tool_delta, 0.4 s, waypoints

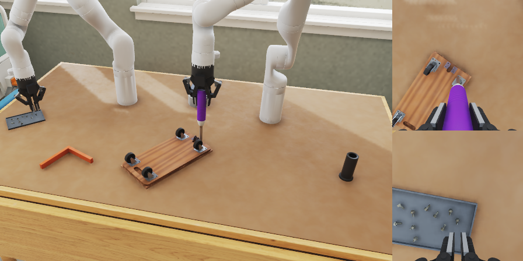R -688 810 1333, 1 100 0, 76 -1 65, 8. L 24 649 1113, -1 100 0, 98 1 -22, 37. Camera 868, 0 57 82, 100 0 0

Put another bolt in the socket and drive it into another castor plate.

R502498517501501502501 L500500499500500500490
